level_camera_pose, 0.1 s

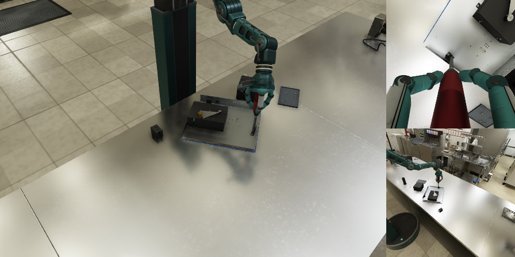R 254 771 921, 1 100 -1, 12 1 99, 28, tips 0 -22 152, 21 12 151, -19 11 152. Base. Camera 932, 0 69 72, 100 0 0
R564693480501600499512501599028t500500500i500500500m500500500 B500500500

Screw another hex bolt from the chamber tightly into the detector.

R564693480501600499512501599013t501527485i475473480m524478482
